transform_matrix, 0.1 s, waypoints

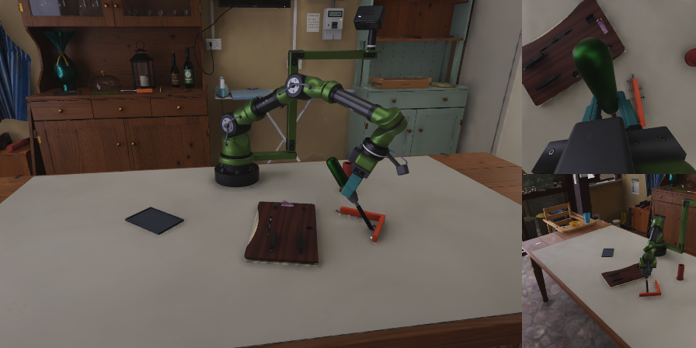R 406 281 112, -23 -33 -92, -80 59 -1, 32. Camera 1257 -93 507, -92 14 -36, 15 99 0
matrix: -0.547 -0.805 -0.231 0.406 -0.735 0.593 -0.327 0.281 0.400 -0.009 -0.916 0.112; gripper: 0.032

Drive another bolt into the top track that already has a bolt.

matrix: -0.548 -0.805 -0.228 0.405 -0.735 0.593 -0.329 0.280 0.400 -0.013 -0.917 0.116; gripper: 0.022
